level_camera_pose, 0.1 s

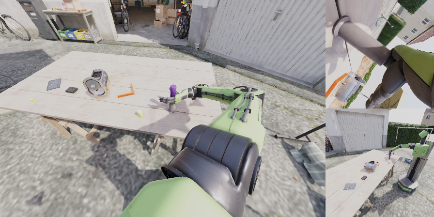R 23 487 532, -86 5 51, -51 10 -86, 96, tips 15 -12 123, 21 105 124, 4 106 125, -13 107 122. Base. Head -48 50. Camera 614, 0 77 64, 100 0 0
R506622383414505551449510414096t500500500i500500500m500500500r500500500 B500500500 E500500

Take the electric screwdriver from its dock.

R505622384415505552448510415096m499500499
